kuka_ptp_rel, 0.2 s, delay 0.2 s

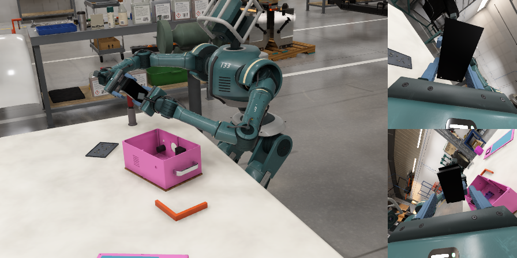R joints 93 46 -95 81 2 62 -48, 516 -80 311, -11 99 -2, 72 6 -69, 77. L joints 58 37 -53 101 -48 36 -15, 490 -19 289, 11 -99 3, -72 -6 69, 58. Torso joints 302. Base. Camera 1170 1598 833, -46 -81 -38, -86 51 -5

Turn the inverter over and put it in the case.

R: PTP_REL {A1 -0.32, A2 -1.20, A3 0.34, A4 1.02, A5 -0.16, A6 -2.24, A7 0.03}
L: GRIP(47.9)
